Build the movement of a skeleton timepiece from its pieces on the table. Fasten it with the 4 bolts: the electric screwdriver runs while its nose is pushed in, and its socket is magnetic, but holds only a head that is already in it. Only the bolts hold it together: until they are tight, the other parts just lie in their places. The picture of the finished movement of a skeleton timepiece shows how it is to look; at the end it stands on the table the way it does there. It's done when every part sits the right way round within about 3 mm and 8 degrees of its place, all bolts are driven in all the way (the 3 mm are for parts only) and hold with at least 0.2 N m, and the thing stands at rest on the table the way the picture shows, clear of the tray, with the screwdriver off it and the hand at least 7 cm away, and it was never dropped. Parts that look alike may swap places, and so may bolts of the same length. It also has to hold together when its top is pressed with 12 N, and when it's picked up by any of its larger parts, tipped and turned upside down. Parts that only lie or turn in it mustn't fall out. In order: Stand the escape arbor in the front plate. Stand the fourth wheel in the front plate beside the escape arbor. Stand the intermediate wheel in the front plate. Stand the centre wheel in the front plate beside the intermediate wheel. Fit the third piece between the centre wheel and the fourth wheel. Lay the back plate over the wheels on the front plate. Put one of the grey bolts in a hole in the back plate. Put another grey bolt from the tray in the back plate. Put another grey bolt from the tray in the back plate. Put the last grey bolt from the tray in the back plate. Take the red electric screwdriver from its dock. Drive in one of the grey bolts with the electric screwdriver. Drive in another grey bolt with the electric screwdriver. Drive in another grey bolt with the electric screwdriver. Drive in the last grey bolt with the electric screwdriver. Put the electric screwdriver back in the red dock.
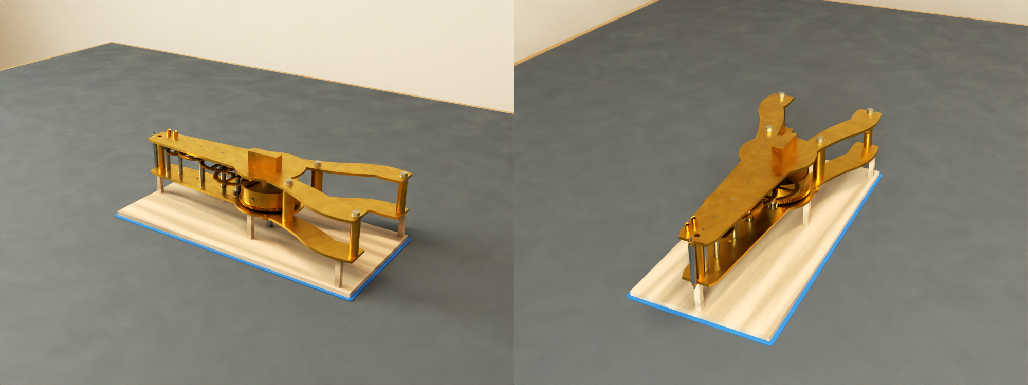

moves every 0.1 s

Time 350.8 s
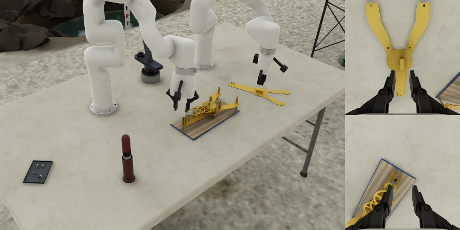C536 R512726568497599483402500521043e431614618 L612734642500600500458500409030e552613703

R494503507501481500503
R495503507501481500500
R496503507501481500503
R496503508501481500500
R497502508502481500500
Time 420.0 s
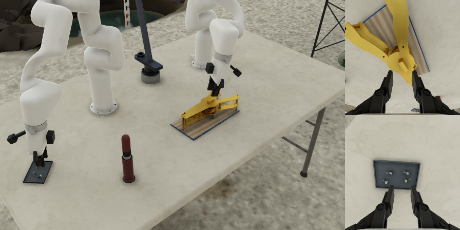C536 R381739499491600500499500600035e414616578 L547717590482598495526500403042e551615690

R497501497500524498500 L502500503499517509500
R495500497500525498500 L502500503499517509500
R496500497500524498500e495502496 L502500503500516509500
R495500497499523499497 L501500504501517508505
R496501497499524499500 L502499503501517508500
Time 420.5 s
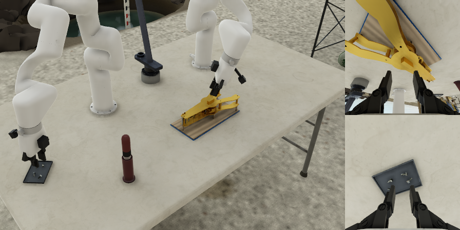C536 R379740497495600502543500590028e412617575 L548717592467594502494500400048e556617687

R496500496499524498500 L503499503501517509500
R495499496499524498500 L504499503502517509500
R496500496499524499496 L504499503503517508505
R497500496499524499500 L503500504503517508500
R496501498499524499500 L502500504503517508500
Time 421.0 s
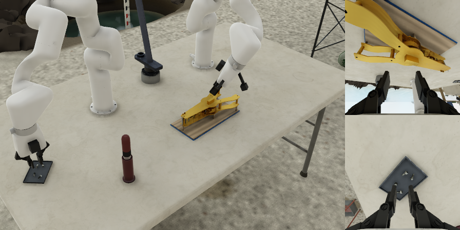C536 R377740495499600502579500561025e412618573 L549716594456588518463500407053e563622681

R495501498498524499500 L503500505504517508500
R495500498498522500500 L503499505505517507505
R496500497499519500500 L503499504506517507500
R497500497499516499497 L503499503506516506500
R498500499499511499500 L503500503505515505500
